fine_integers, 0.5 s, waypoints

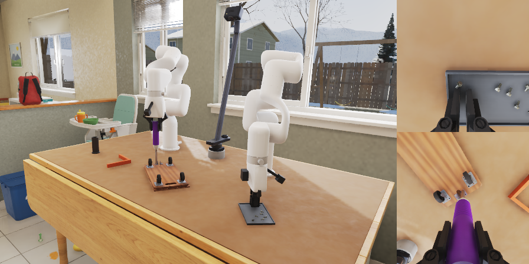R 370 -119 223, 0 0 -100, 42 -91 -1, 31. L 414 479 30, 0 1 -100, 72 69 1, 8. Camera 1305 929 500, -76 -62 -21, -64 77 2
36960,-11923,22321,-30615,-6806,45,3103,41439,47863,3031,-12291,-28900,-96,801

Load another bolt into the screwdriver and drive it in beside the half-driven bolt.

36958,-11926,22420,-30632,-6814,-28,0,41406,47724,2711,-13613,-28313,-23,900
